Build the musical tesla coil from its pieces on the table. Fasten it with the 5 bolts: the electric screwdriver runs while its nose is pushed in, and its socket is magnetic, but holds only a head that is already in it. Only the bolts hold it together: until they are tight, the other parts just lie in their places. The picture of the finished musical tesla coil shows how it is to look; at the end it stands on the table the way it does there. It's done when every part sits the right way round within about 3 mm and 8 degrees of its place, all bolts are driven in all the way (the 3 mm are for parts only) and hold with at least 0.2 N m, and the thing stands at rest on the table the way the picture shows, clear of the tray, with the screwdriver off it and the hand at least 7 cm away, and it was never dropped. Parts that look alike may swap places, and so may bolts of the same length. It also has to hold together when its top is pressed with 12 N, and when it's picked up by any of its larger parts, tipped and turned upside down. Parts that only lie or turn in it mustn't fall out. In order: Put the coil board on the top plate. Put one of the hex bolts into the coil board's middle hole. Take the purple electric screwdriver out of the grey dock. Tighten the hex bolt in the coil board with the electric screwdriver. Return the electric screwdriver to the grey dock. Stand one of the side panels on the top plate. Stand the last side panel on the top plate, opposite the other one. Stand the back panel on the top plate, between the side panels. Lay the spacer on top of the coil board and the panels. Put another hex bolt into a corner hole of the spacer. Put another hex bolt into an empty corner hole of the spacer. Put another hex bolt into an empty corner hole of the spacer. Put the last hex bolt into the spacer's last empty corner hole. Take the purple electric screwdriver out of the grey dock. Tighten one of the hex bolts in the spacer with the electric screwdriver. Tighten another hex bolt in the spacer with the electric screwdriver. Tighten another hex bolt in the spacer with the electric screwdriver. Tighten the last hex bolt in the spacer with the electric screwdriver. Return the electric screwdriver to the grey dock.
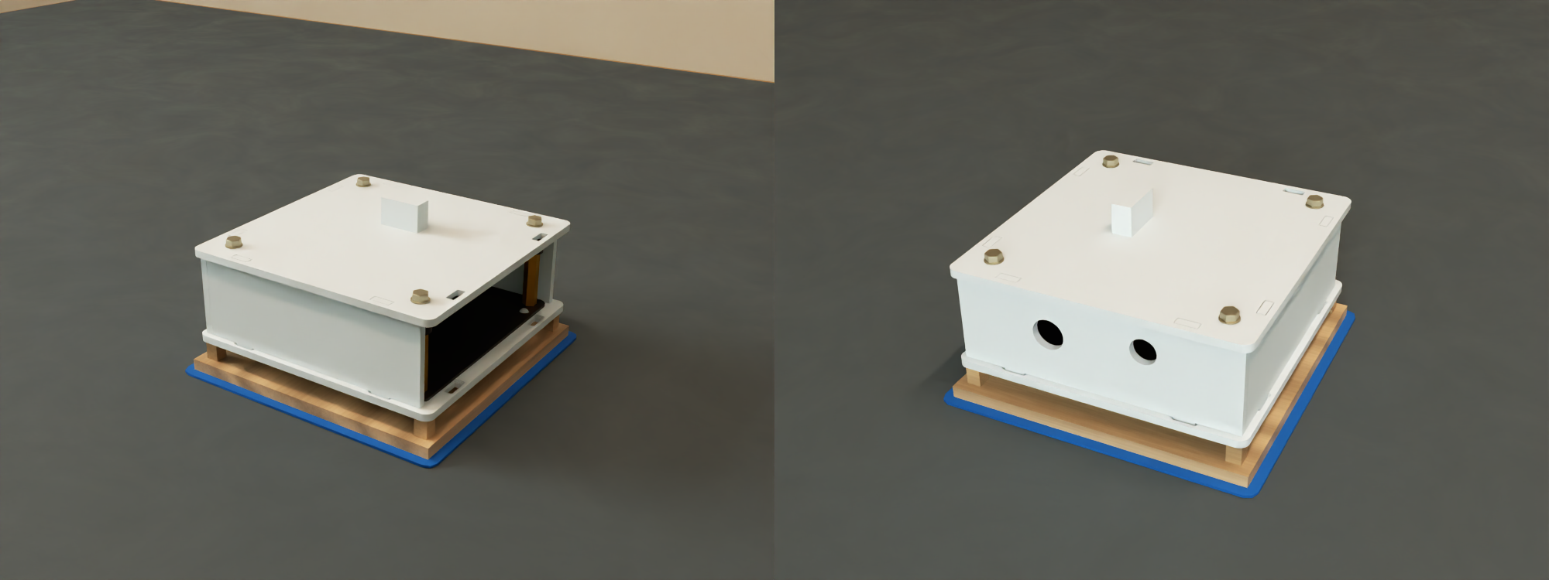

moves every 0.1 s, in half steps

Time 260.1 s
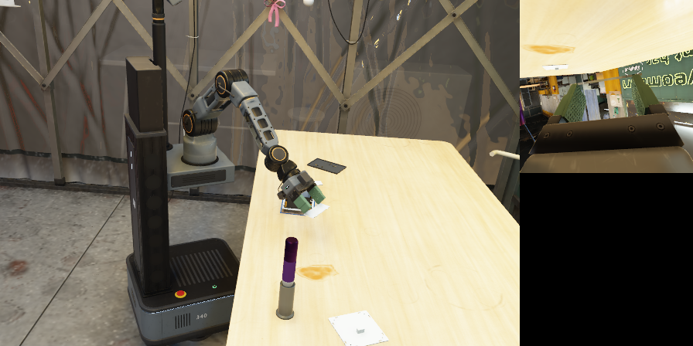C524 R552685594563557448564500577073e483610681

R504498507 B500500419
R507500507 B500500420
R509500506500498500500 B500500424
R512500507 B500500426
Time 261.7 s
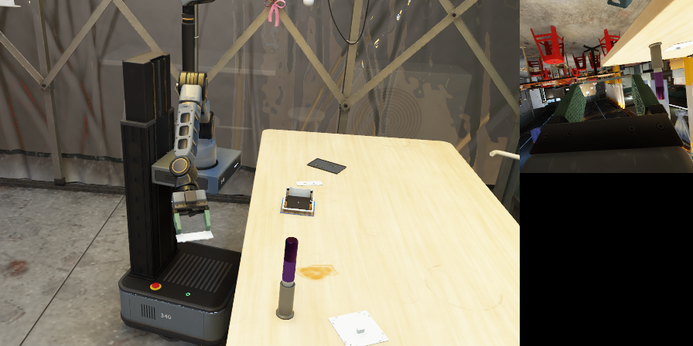C524 R465685552524557422596499530073e451609661

R530500506500496500500 B500500488
R532500505500494500500 B500500494
R530500506500494500500
R526500507500496500500
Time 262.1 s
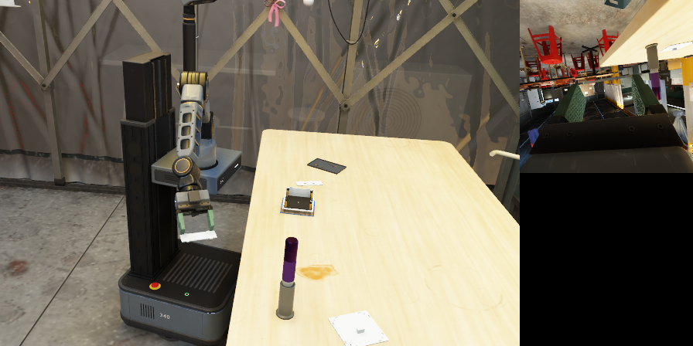C524 R468685552526557422595499531073e452609661

R518498505
R510498501500498500500
hold
hold
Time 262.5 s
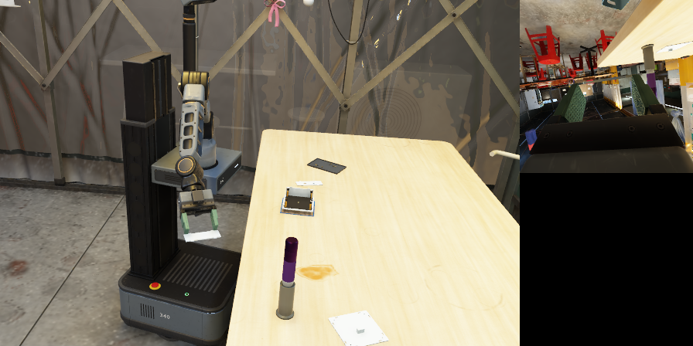C524 R470685553527558423595499533073e453609661

hold
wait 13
R501500502499498503500
R508502509500488514500
R517504515500478529500
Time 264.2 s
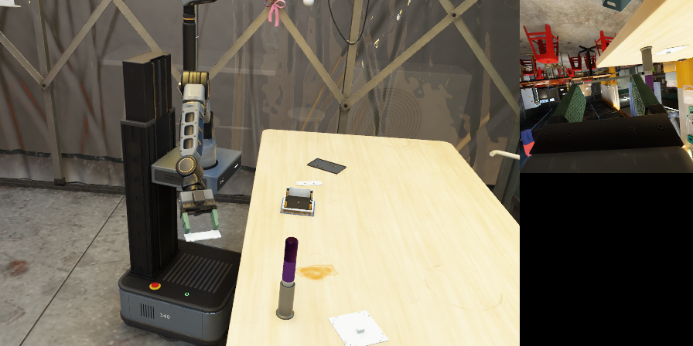C524 R471685553527559424593504536073e454608662

R523506521501470538500
R525508524500466540500
R525508527500462543500
R526506526501458545500
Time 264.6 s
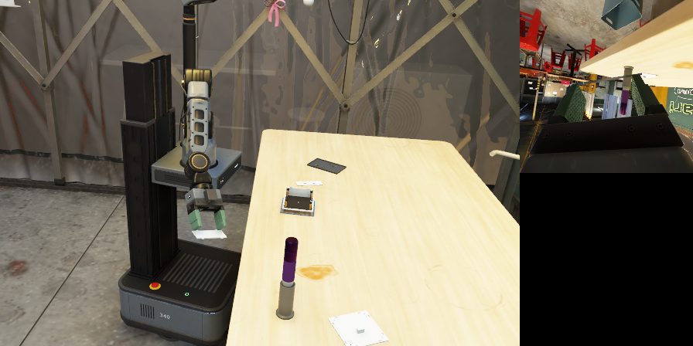C524 R477687558526567430576530558073e456607664

R528506527502454544500
R528508527501454542500
R529508529500452540500
R529506529502450539500
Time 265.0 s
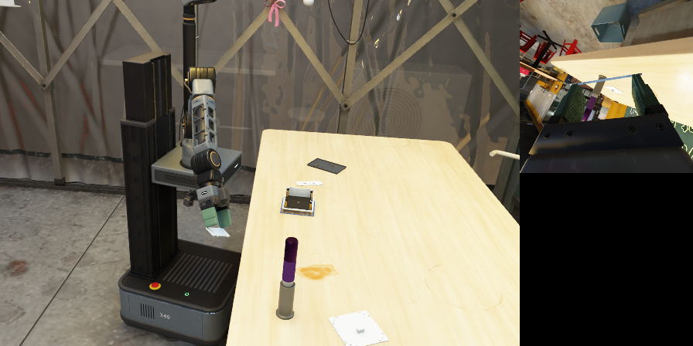C524 R483688564526576440538549578073e459605665

R528506527501450538500
R526506526500450536500
R528506527501448535500
R528504527503446534500
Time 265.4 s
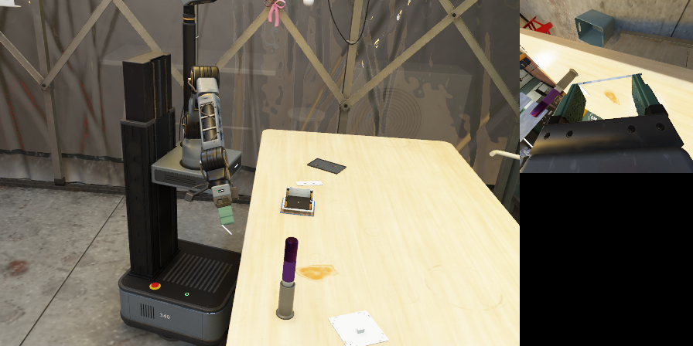C524 R489690570525583451491553585073e461605667

R528504527503446529500
R529506526501444528500
R529506526503444527500
R528506527503444527500
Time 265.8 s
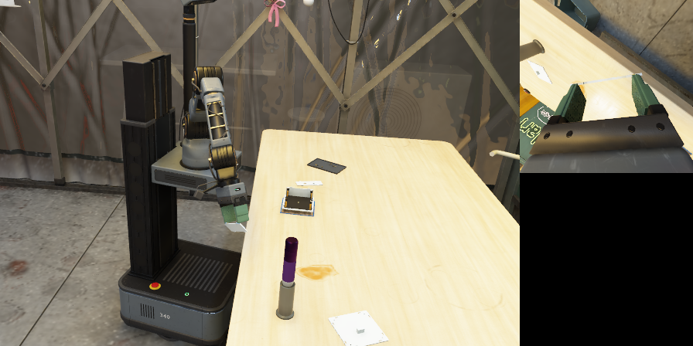C524 R495691576524590463446544572073e464605667

R528506527503442522500
R529506529503442519500
R528504527503442519500
R525504527503440519500
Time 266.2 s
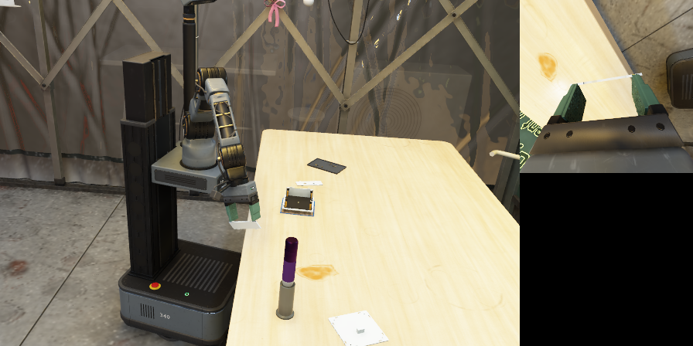C524 R501692582522594475414532541073e467606667

R526506528504440517500
R528506527506440513500
R530504528505438511500
R530506528504438509500
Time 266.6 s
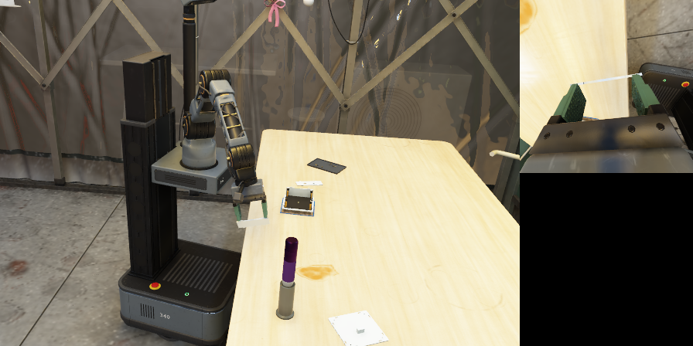C524 R508693589521597488402521498073e470608666

R528506527504438507500
R528506527506438506500
R528504527505438504500
R527506530507438503500
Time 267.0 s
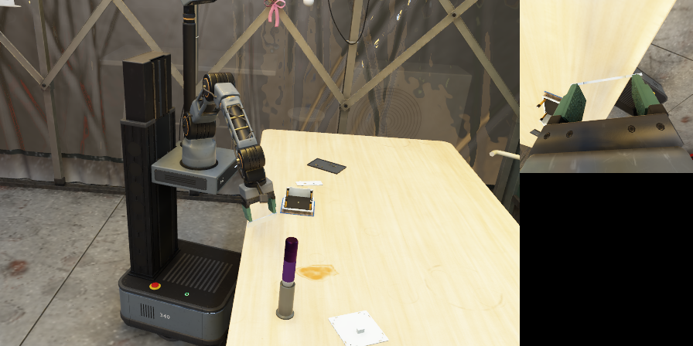C524 R514694595519598500413517453073e473610665

R529506529507438500500
R528504527508438497500
R528504527507438496500
R528504527507438493500
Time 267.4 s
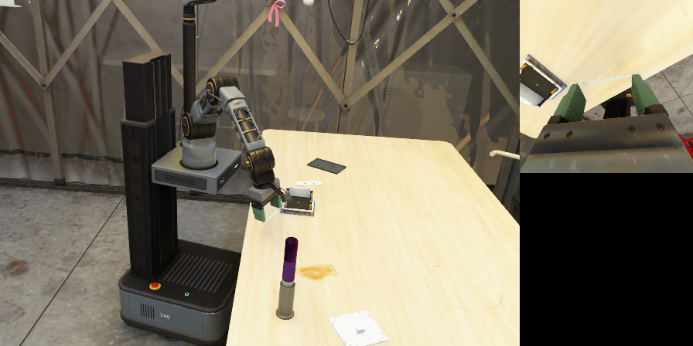C524 R520695601517598514444521420073e477613664

R529504529506440491500
R529502529507440488500
R528502527508440487500
R526504526510440486500
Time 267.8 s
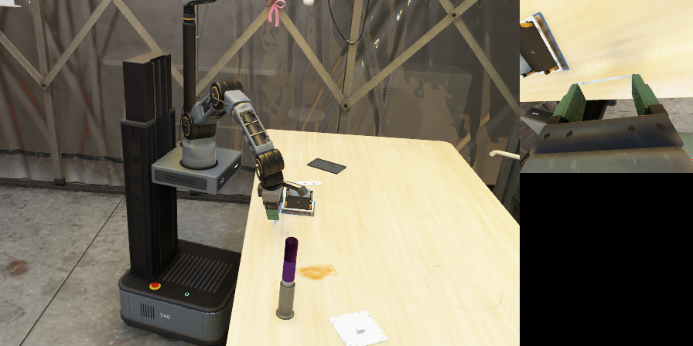C524 R526696607515595526488528405073e481617663

R526504528509440485500
R527504530510440482500
R526504528508442480500
R525504527509442477500
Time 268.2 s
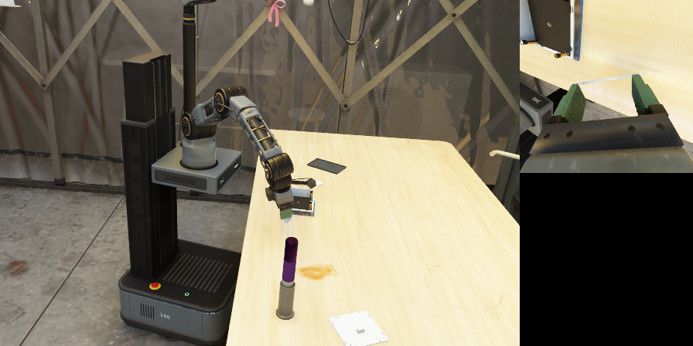C524 R532697613513591539535533412073e485621662

R528502527510444475500
R528504527510446475500
R529504529511446473500
R527504530512446471500
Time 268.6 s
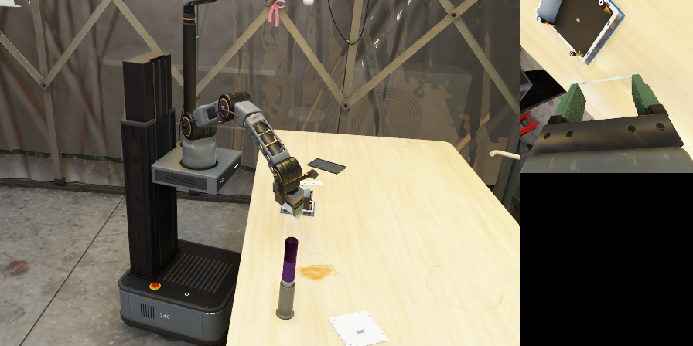C524 R538698620511586550573527438073e489626661

R528504527511446469500
R529502526511450469500
R527502523512456471500
R520502520509462473500
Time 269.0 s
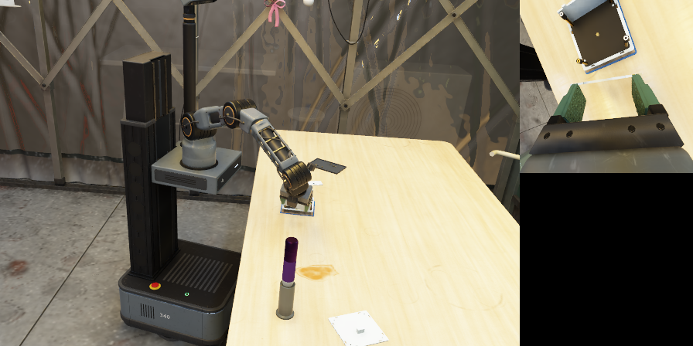C524 R544698625509579561595511472073e493632660

R515502516507472478500
R510500512506482487500
R503500505503490493500
hold
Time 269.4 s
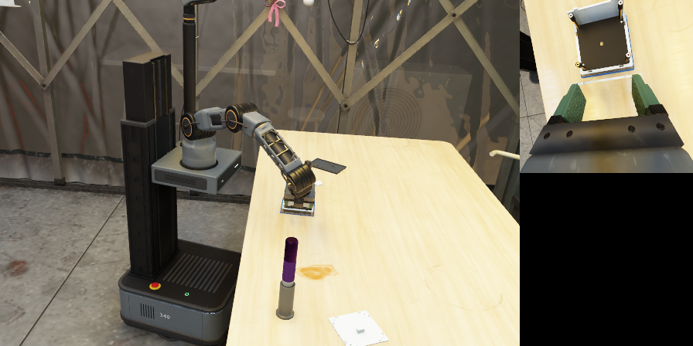C524 R546698628508576565599500488073e494634660

hold
hold
R500500500
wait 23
R501504504499500498500
R500508512497500499500
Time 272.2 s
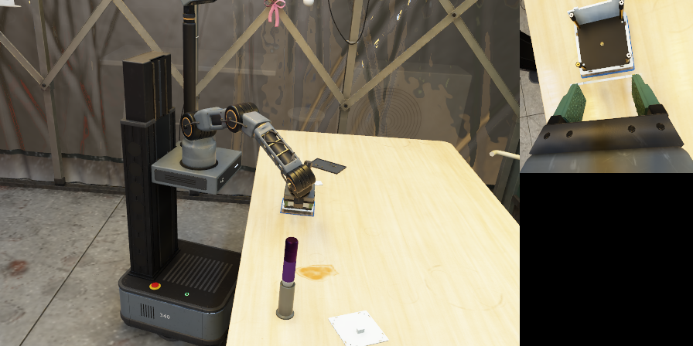C524 R546699628508576565599500488073e494634660

R502510518496502501500
R503510519494502502500
R500512519494500502500
R499512517496500501500
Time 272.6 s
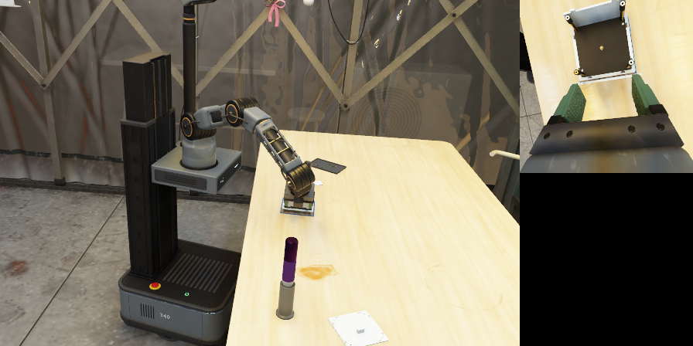C524 R547701632508578562599500487073e494629663

R499510513497502499500
R500506507497502499500
hold
hold
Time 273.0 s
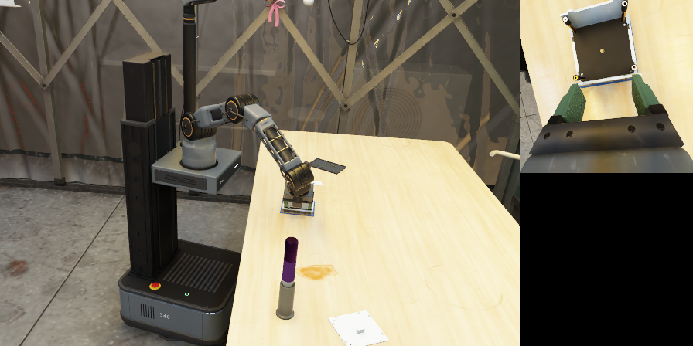C524 R547703634509579560599500486073e494627664

R500500500
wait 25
R499502503
R499504503498498501500
R501504502
R500504500
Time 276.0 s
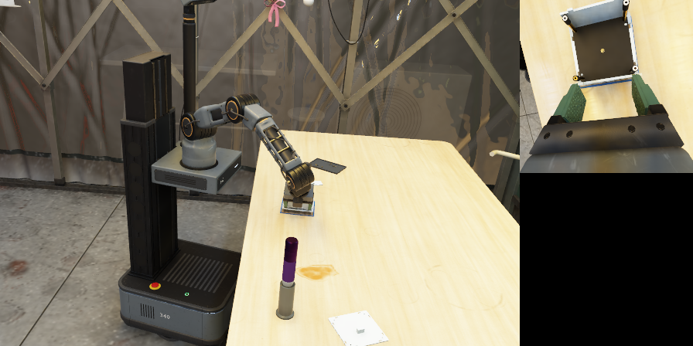C524 R547704635508580560599500487073e494627664

hold
R499504498
hold
R500504500
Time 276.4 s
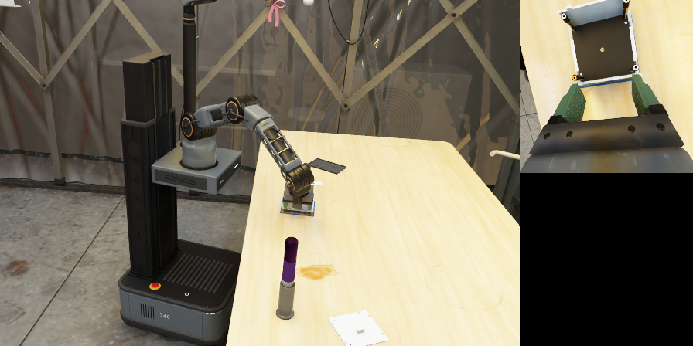C524 R547704634508580560599500487073e495628664

R500500500
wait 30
R502502499
hold
hold
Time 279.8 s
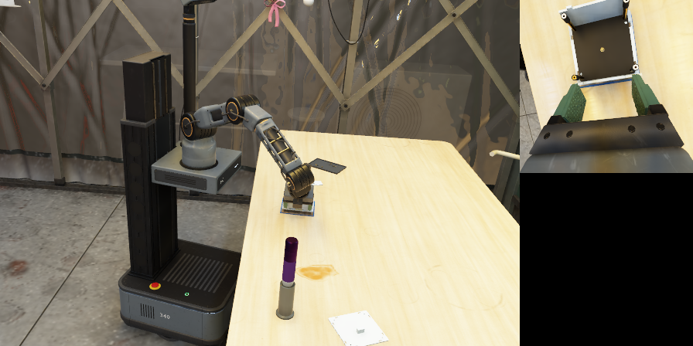C524 R547704634508579560599500487073e495628664

R500502500
R498502501
R498502501499500498500
hold
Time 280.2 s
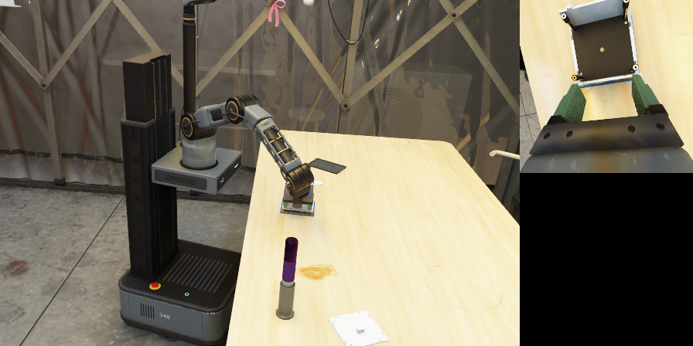C524 R547704634508580560599500487073e494628664

R500502500
R503502501
hold
hold
R500502500
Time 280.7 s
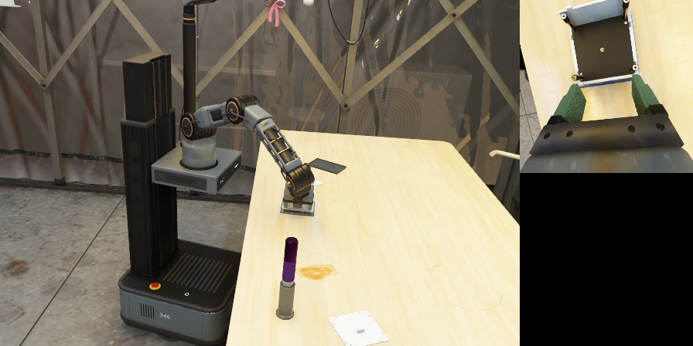C524 R547704634508580560599500487073e495628664

R498500501
hold
R498502501
hold
R500502500
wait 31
R501500502
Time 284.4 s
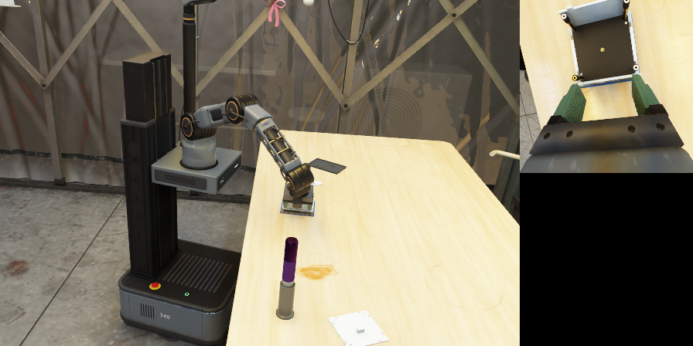C524 R547704634508580560599500487073e494628664

R501498502
hold
R500496500
hold
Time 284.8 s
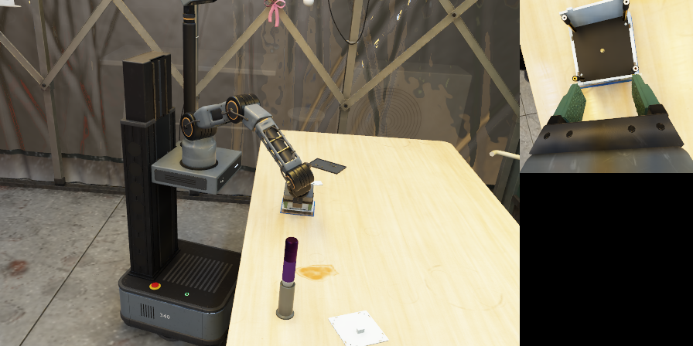C524 R547704635508580560599500487073e494627664

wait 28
R499502498
hold
R499502498
R500502500
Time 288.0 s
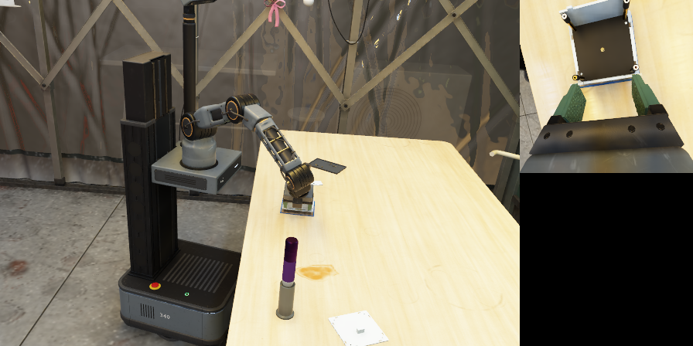C524 R546704634508580560599500487073e494628664

R500504500
R500504500
R500500500
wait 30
R500498500
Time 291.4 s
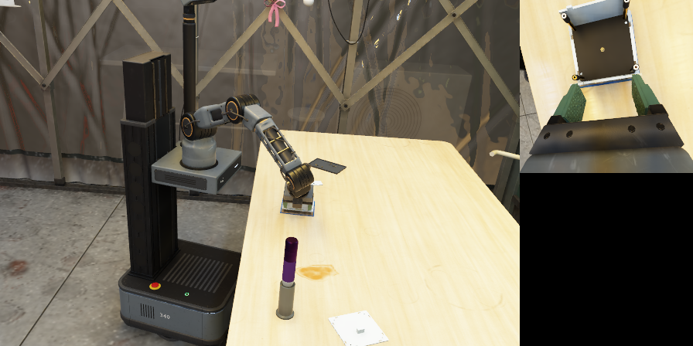C524 R546704634508580560599500487073e494628664

R500496500
R500496500
R500496500
hold
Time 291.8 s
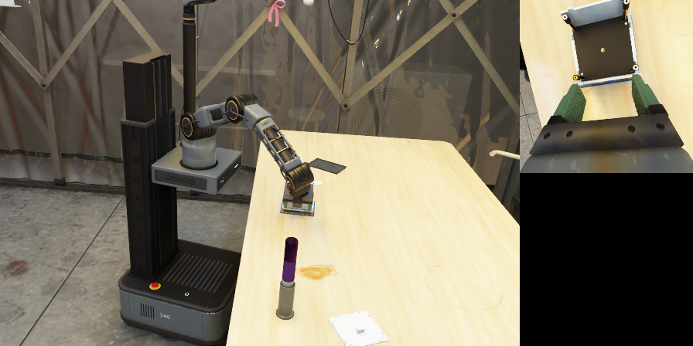C524 R546703634508580560599500487073e494627664

hold
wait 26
R501502502
R501502502502500499500
R501502502
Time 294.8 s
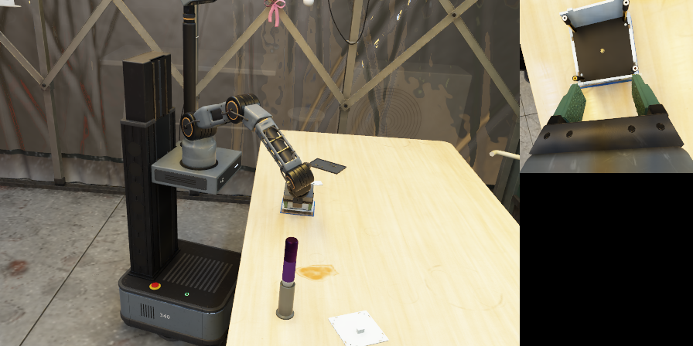C524 R547704635508579560599499487073e494627664

R500502500
R500504500
R500504500
R500504500
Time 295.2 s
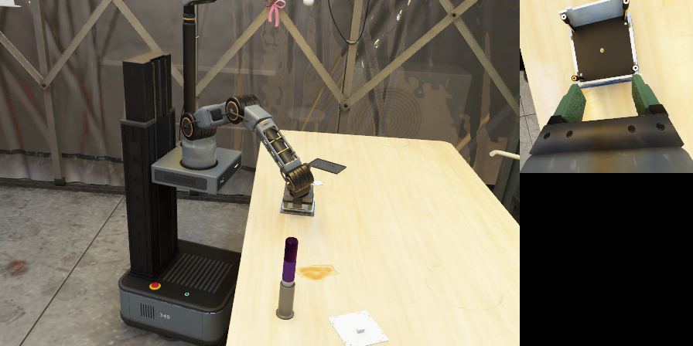C524 R547704635508579560599499487073e494628664

R500504500
R500500500
hold
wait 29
R498500501500498500500
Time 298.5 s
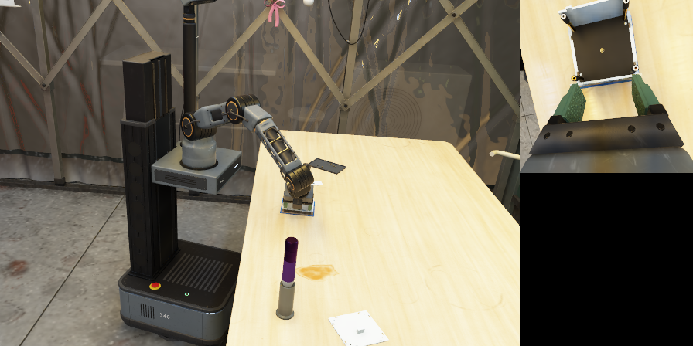C524 R547704635508579560599499487073e495628664

R497502499500496500500
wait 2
R500502500
hold
R503502501498502501500
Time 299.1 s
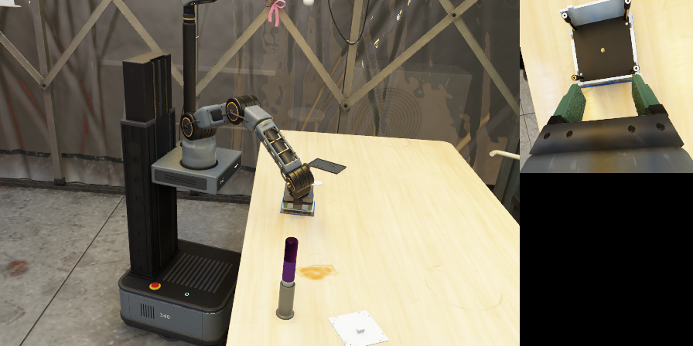C524 R547704634508579561599499488073e495628663

R503502501498504501500
R500500500500504500500
R498500501500504500500
hold
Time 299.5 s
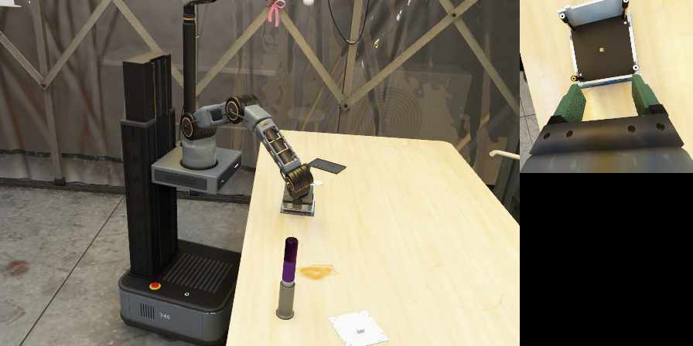C524 R547705635509580560599499486073e494628664

hold
R500502500
R502502499
R502504499500500500500
hold
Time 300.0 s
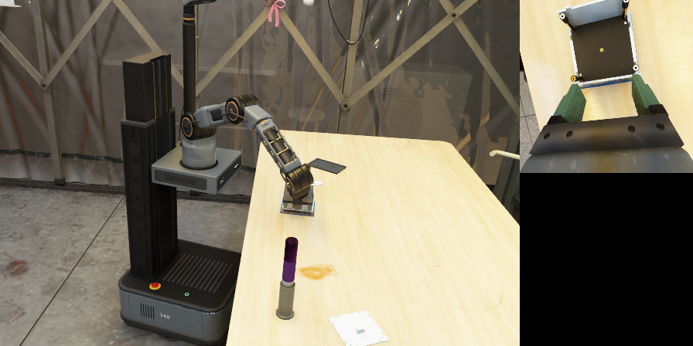C524 R547705635509579560599500486073e495628664

R500500500500500500500
hold
hold
R500502500
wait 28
R498500501
hold
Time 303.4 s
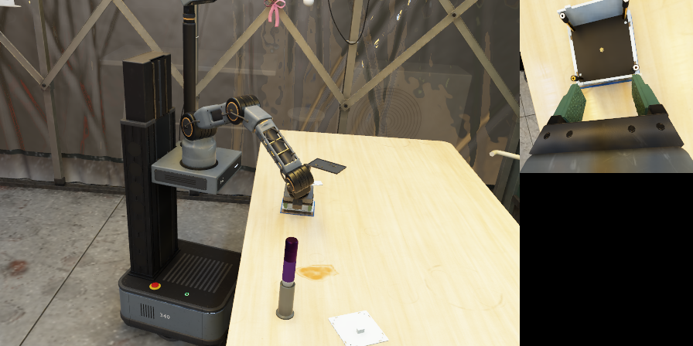C524 R547705635508579560599500486073e495628664

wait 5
R498500501500500500514
R498500501500500500506
hold
hold
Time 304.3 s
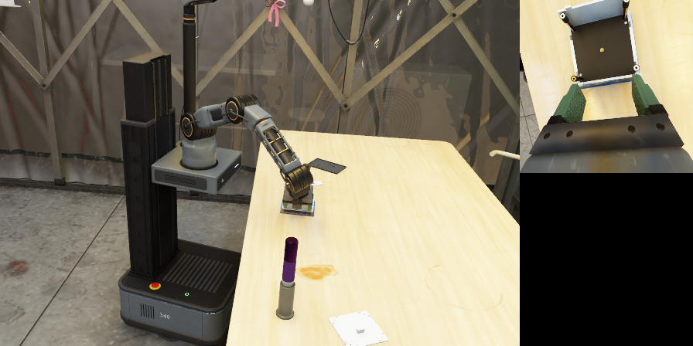C524 R547705635509579560599500486075e494628664

hold
hold
R501496497
R500488493
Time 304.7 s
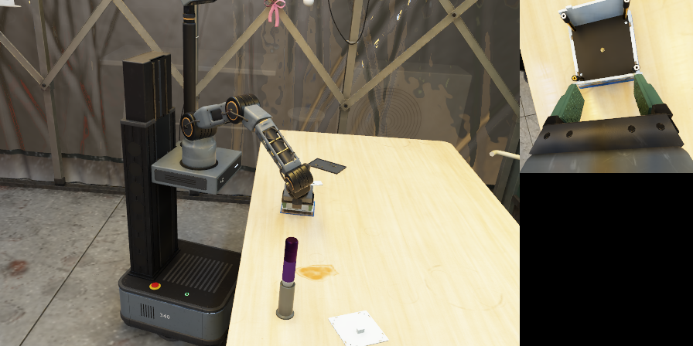C524 R546704634509579560599500486079e494628664

R498482489
R497478488
R498478489
R499480491
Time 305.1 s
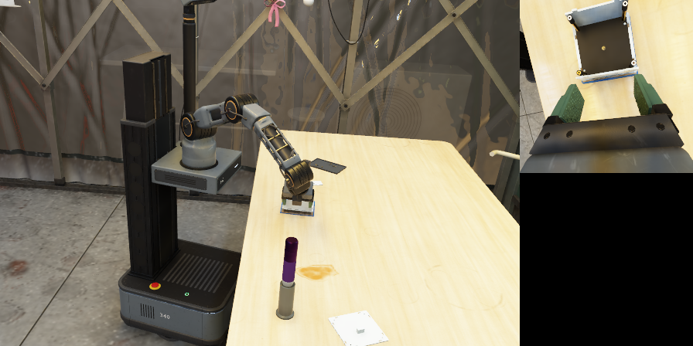C524 R546700632509579560599499486079e493627663

R500486493
hold
hold
hold
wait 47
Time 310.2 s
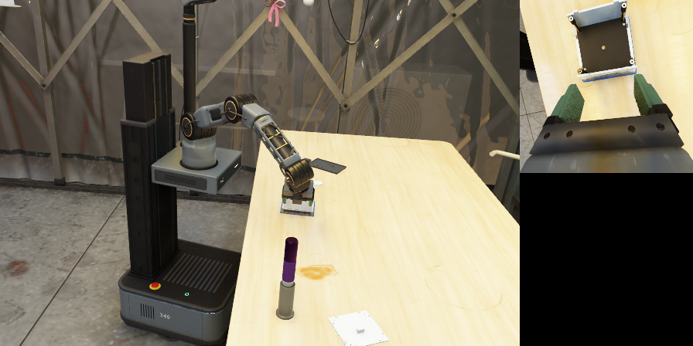C524 R546698631509579560599499486079e493627663

R501498502501502502504
R503492512503512512500
R508482526505524523500
R510474537506534532500
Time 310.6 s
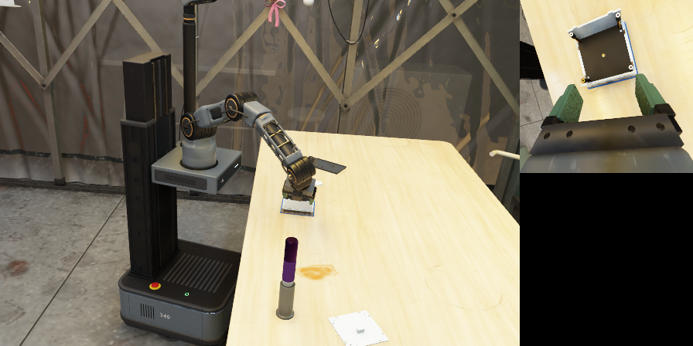C524 R547696635507578562596512474083e494626665

R511472543508542538500
R514470546509546542500
R513468549511546546500
R511470550511546546500
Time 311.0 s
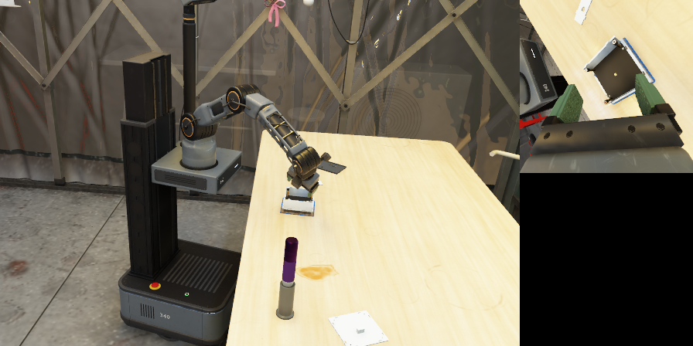C524 R550689646504575566573543447083e495620670

R513476549509546547504
R512482552507546548500
R514486551506546549500
R514492551506544549500
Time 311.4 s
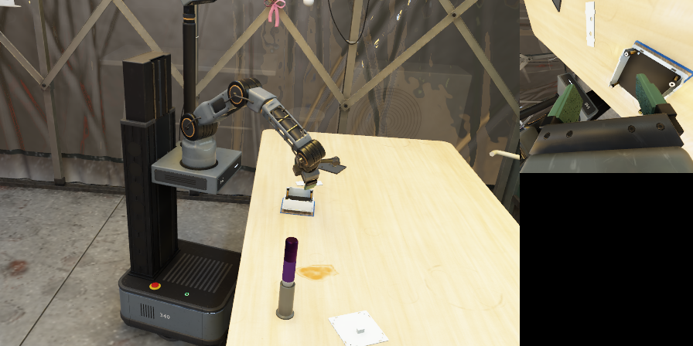C524 R553686657500572569531566431087e496616675

R511498550507544551500
R512500552507544551497
R514500551506544549500
R516502549504542550500
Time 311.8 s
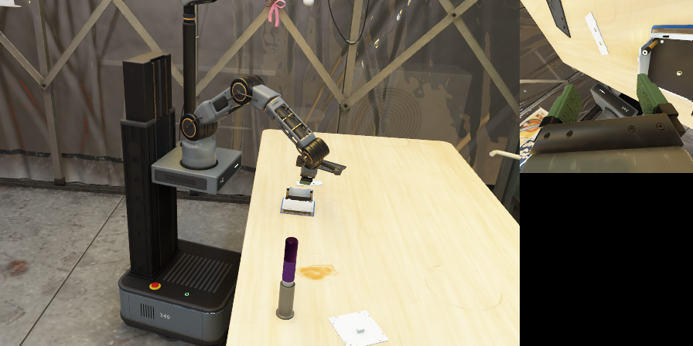C524 R556686668497568573481571433085e498615679

R515504548503540553507
R513514549503540553500
R513524549503542553500
R513534549502542554500
